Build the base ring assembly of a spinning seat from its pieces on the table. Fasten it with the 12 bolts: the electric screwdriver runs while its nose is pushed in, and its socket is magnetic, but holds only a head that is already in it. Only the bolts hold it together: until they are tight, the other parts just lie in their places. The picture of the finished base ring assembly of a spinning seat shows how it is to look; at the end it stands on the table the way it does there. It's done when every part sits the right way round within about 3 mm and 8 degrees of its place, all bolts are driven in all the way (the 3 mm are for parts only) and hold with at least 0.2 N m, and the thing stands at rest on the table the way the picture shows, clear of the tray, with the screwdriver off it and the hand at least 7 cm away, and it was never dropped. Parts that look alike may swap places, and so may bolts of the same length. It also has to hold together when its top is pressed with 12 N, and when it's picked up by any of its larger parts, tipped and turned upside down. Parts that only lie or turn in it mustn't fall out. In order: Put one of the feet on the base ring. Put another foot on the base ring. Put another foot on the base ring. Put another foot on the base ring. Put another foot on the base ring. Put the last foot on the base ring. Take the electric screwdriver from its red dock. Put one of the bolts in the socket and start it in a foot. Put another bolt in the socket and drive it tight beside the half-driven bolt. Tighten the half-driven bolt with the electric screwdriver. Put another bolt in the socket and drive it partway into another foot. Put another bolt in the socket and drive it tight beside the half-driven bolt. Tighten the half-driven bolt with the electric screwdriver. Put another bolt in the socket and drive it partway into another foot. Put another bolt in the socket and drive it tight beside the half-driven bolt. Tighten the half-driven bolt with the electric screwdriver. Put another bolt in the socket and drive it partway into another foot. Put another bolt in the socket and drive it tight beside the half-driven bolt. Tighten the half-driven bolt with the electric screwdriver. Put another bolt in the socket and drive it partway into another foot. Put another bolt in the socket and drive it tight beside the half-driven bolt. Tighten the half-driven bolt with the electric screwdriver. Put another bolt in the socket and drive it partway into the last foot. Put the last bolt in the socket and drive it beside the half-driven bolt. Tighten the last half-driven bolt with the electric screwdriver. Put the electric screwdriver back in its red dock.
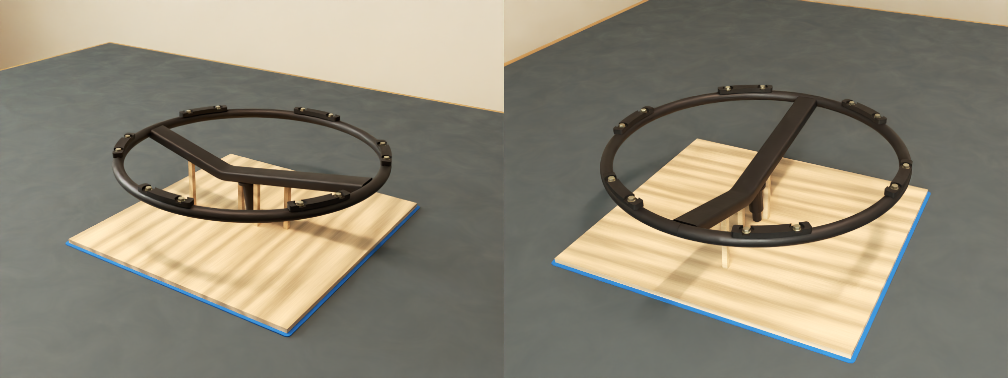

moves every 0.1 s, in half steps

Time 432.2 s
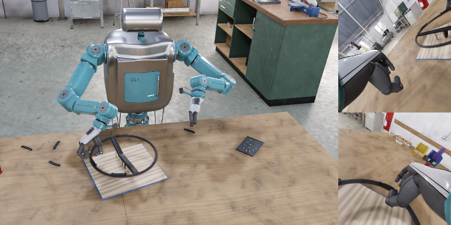C531 R426743553512596473411498455017t517525606i517569607m506543574e389713624 L538729600497597475511526596012t518472607i517434608m506456574e590713686

R490464522
R492478519
R495490509
hold
hold
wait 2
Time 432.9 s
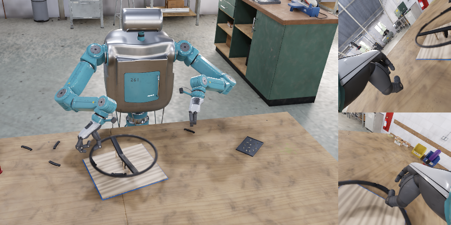C531 R425739556512596473411498455017t517525606i517569607m506543574e386712624 L538729600497597475511526596012t518472607i517435608m506456574e590713686

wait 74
R499500502503500499500t500503500i500499500
R496500503504496500500t500502500i501498500m500500499
R493500505511492501500t500504499i501496499m500500497
R485500510517488502500t500505498i501495498
R481500515523484503500i500495498m500500497
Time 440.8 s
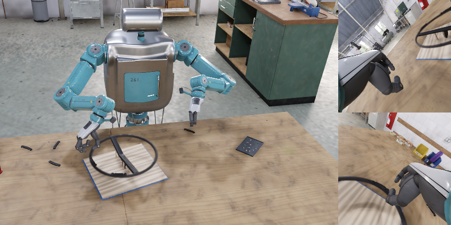C531 R424740557512597481413501450011t517529605i518565606m507543572e385711624 L538729600497597475511526596012t518472607i517434608m506456574e590713686

R479500518528480504500t500504499m500500497
R478500520529478502500t500503500i500497500m500500497
R477500522530476500500t500497502i499503502m500500504
R476500523530476500500e474474502
R475500525530474500500e468462501
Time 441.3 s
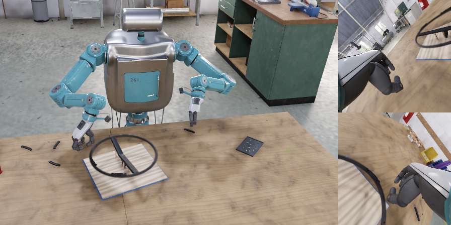C531 R417740564511599509425514435009t517530606i518565607m507543572e379707625 L538729600497597475511526596012t518472607i517435608m506456574e590713686

R475498525529474497500e464458503
R477498526528474495500e468458505
R479496527526474494500
R476496528524472493500e474478511
R476496528524470493500
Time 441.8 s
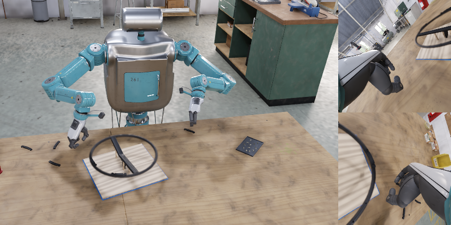C531 R411739572508593536444534425011t517528606i517566607m507543574e371698626 L538729600497597475511526596012t518472607i517435608m506456574e590713686

R472494526524472490500
R472494526522472489500
R474496527520470488500
R477498526518470487500
R477498526519470485500
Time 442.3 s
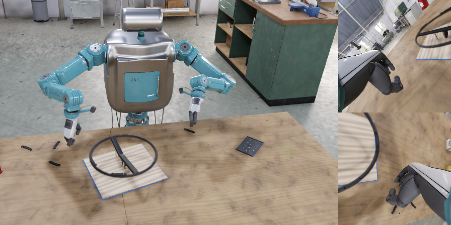C531 R404738580504583555469553421011t517528606i517566607m507543574e365696630 L538729600497597475511526596012t518472607i517434608m506456574e590713686

R475498525518470484500
R475500525514470483500
R475502525512468482500
R475504525512468482500
R476506523510470481500
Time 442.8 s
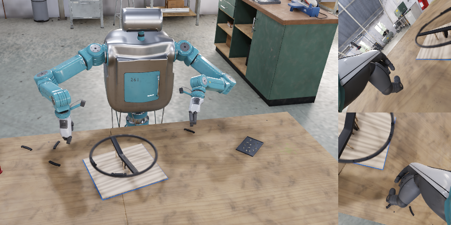C531 R397737587499575566502566425011t517528606i517566607m507543574e360695635 L538729600497597475511526596012t518472607i517434608m506456574e590713686

R474508522507470479500
R472510521504470480500
R473512520502470479500
R474516518502470479500
R474518518499470477500
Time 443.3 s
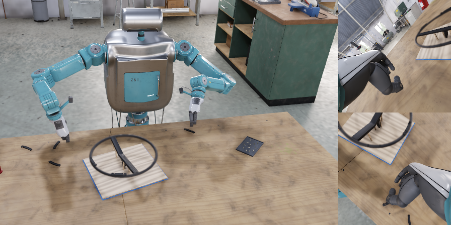C531 R390740593494573568535566433011t517528606i517566607m507543574e354695641 L538729600497597475511526596012t518472607i517434608m506456574e590713686

R473518517497470476500
R474520515496470478500
R475522513494470477500
R473524513490472476500
R474526511488472475500
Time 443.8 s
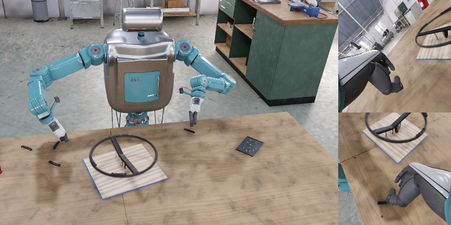C531 R382746597492577563565552444011t517528606i517566607m507543574e350695647 L538729599497597475511526596012t518472607i517435608m506456574e590713686

R474526511487474477500
R475526509485474478500
R473526508483474477500
R471528507482474479500
R472530505479476480500
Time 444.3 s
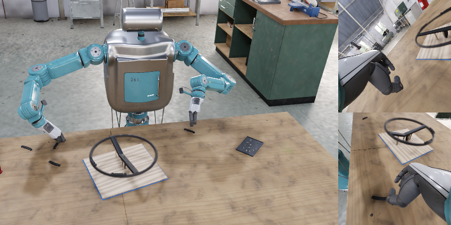C531 R375754599495587550586529458011t517528606i517566607m507543574e347695651 L538729600497597475511526596012t518472607i517434608m506456574e590713686

R473532504479476480500
R474532502476478480500
R478530502476478482500
R478526502478482486500
R483520502482486488500
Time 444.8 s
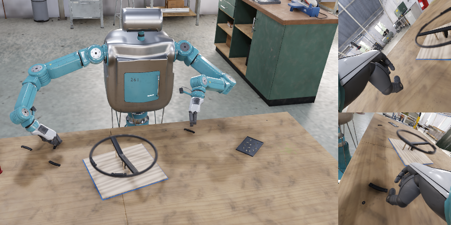C531 R369762599503595531596506472011t517528606i517566607m507543574e346697655 L538729600497597475511526596012t518472607i517434608m506456574e590713686

R490514501487490491500
R496508500493494496500
hold
hold
hold
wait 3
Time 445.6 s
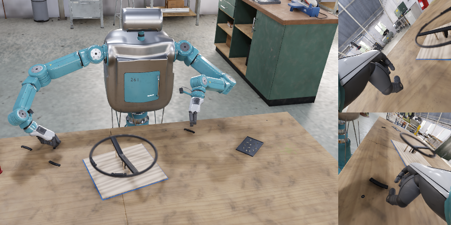C531 R368764598506597525597500477011t517528606i517566607m507543574e346697655 L538729600497597475511526596012t518472607i517434608m506456574e590713686

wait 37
R500502504
R503506515
R507510529
R511514542
R513518548
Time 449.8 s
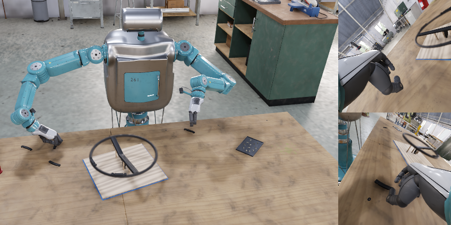C531 R369766604505597525597501477011t517528606i517566607m507543574e343694659 L538729600497597475511526596012t518472607i517434608m506456574e590713686

R512518545501500498500
R509518534
R504520518
R502520505
R502516501
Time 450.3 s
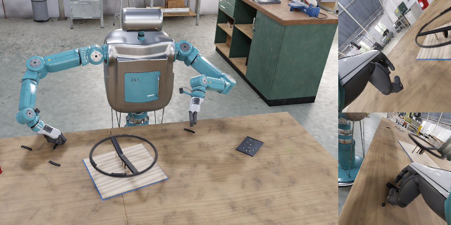C531 R371771611506597525597500477011t517528606i517566607m507543574e341690662 L538729600497597475511526596012t518472607i517434608m506456574e590713686

R500510500
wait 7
R500502500
hold
R500504500
hold
hold
Rt500503500i500498500
Rt500502500
Rt500504499i501496499m500500498
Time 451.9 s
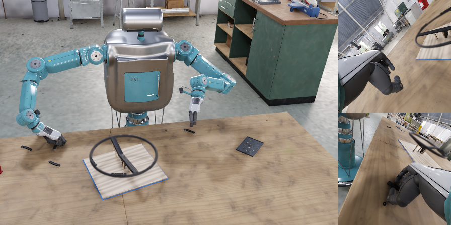C531 R371773611506597525597500477010t518529606i518565607m507543574e342691662 L538729600497597475511526596012t518472607i517435608m506456574e590713686

Rt500506498i501495498m500500497
Rm500500497
Rt500504499i500497499m500500497
Rt500503500i500498500m500500497
Ri500498500m500500497
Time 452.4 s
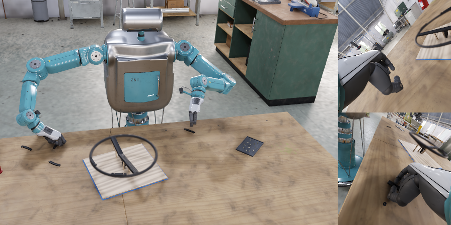C531 R371773611506597525597500477001t518536604i518559606m507543569e342692662 L538729600497597475511526596012t518472607i517434608m506456574e590713686

Rt500502500i500498500m500500497
R500502500t500502500i500498500m500500497
R500504500t500503499i500497499m500500497
Rt500504499i500496499m500501498
Rm500501498
hold
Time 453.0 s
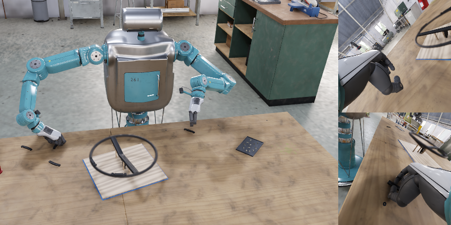C531 R371773611506597525597500477000t518536605i518559606m507544564e342692662 L538729600497597475511526596012t518472607i517434608m506456574e590713686

R500504500m500501499
Rm500501499
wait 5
Re501520512
hold
hold
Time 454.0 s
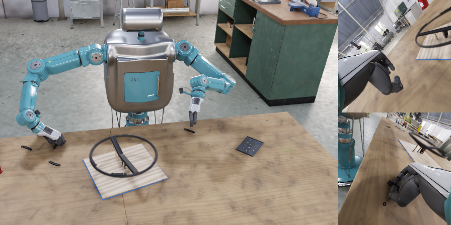C531 R371773611506597525597500477001t518536605i518559607m507545563e342694663 L538729600497597475511526596012t518472607i517435608m506456574e590713686

hold
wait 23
R500500500 L498500499501500503500
R500494500 L496500498502498505500
R502484501i501496498 L494500499503496511500t500501500i500499500
R505470503503502499500t501505498i501495498 L489502499506496519500
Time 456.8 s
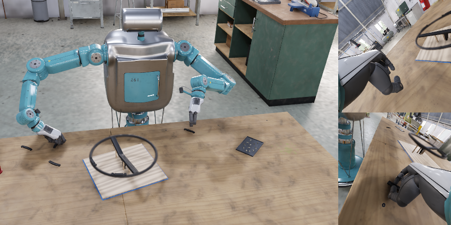C531 R371771612506597525597500477000t518536605i518559607m507545563e341692663 L537729599492597476508525597012t518472607i517434608m506456574e589714686

R518460505506506497500 L486504497506494526500
R537454507510510494500 L481506497507492533500
R557450508516516491500 L481504497508492536500
R574450510522520489500t500505498 L483504498510492537500
R583454511525522488500 L481504497510492535500
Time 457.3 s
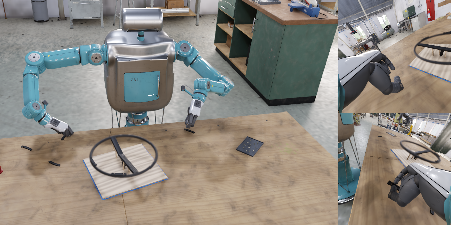C531 R385758614516591537593498464000t518537606i519558607m507545563e340684663 L531730599464591482494517598013t518473607i517434608m506456574e588717687

R586454510525524487500 L479506498509490534500
R586454505526526485500 L479504498508490536500
R584456505526526485500 L480506498508492536500
R585456503526524485500 L480506498509492534500
R584456500525524487500 L479506498509492534500
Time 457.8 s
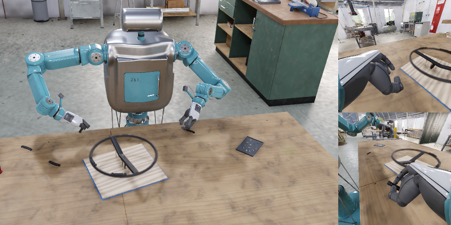C531 R409745617537577552582499443000t518537606i519558607m507545563e340685663 L525730598437576484482506598013t518473607i517434608m506456574e585723689

R586458497525524487500 L480506496510490537500
R585460494525526487500 L479506498510490537500
R584462491525526487500 L478506499509492534500
R581464489526526485500 L476508498509492534500
R579466488528524486500 L476508498508492536500
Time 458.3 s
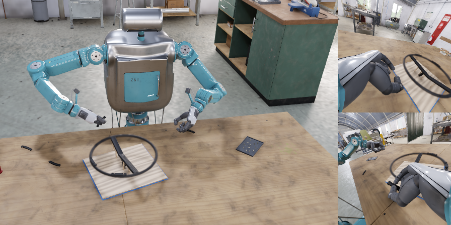C531 R432734615557558557568506427000t518537606i519558607m507545563e343695660 L518731597417553484475491596013t518473607i517434608m506456574e580730691

R577470485527524487500 L479508498508490536500
R578472483525526487500 L479508498510490535500
R576472482525526487500 L479508498510492535500
R574474481525526487500 L478508499508492536500
R572478480525526487500 L476508498508490536500
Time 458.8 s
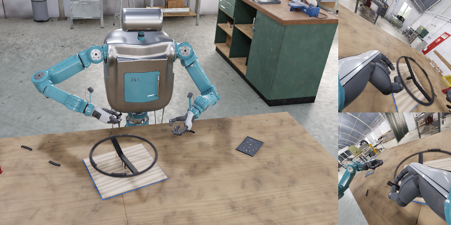C531 R453726610576537554551518416000t518537606i519558607m507545563e349705654 L512732597405525480473474593013t518473607i517434608m506456574e573737695

R569482478525526487500 L476508498509490534500
R567486477525526487500 L476508498509492534500
R565492476525524487500 L475508500510492537500
R563494475527524487500 L475508500510490537500
R563498472527526487500 L475508500509490534500
